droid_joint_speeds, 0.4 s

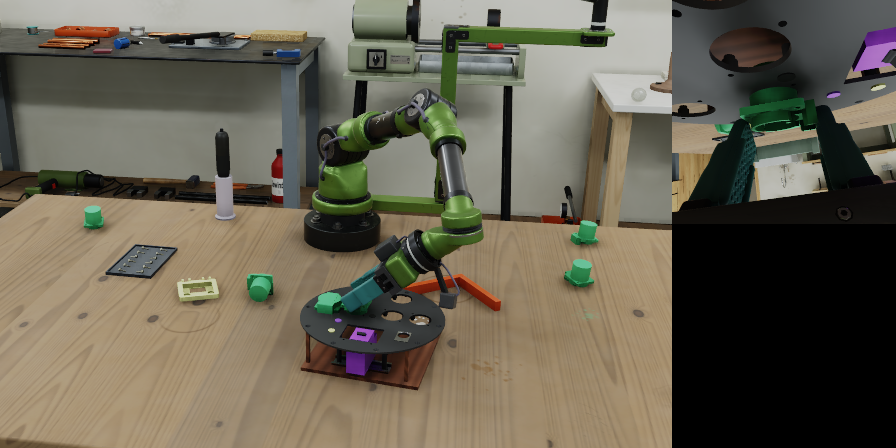R joints -45 62 -37 61 -45 106 86, 475 91 856, -11 -76 -64, 99 -15 0, 48. Camera 1726 242 1466, -92 -14 -36, -15 99 1

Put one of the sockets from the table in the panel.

[0.01, 0.04, 0.02, 0.00, 0.03, -0.04, 0.05, 0.59]
